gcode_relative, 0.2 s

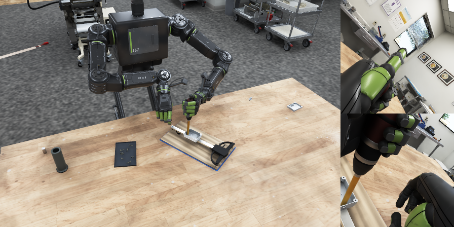R 518 -18 94, 30 0 -95, 88 -38 28, 1, tips 17 35 107, 18 59 108, 6 43 74, -10 40 66, -21 39 60. L 551 1 222, -1 -99 12, -99 -1 -16, 0, tips 68 -94 80, 22 -37 73, 5 -31 66, -11 -30 65, -29 -43 74. Base. Camera 1404 -378 907, -73 30 -62, 37 93 1

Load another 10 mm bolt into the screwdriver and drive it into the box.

T1 G91 G1 X0.0 Y0.0 Z0.0 A0.0 B0.0 C0.0 S0.9
